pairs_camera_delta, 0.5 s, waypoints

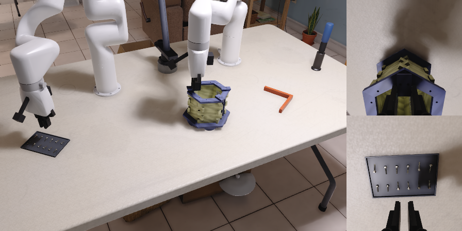R -465 19 1147, 0 79 62, -93 -23 29, 11. L 86 -124 1199, 0 78 62, -9 -62 78, 19. Camera 1572, 0 -79 -62

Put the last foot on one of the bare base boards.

R: position x=+0 y=+0 z=+0 | L: position x=-1 y=+7 z=+6 rotation rx=-0.1 ry=+0.0 rz=+0.0 grip=-10
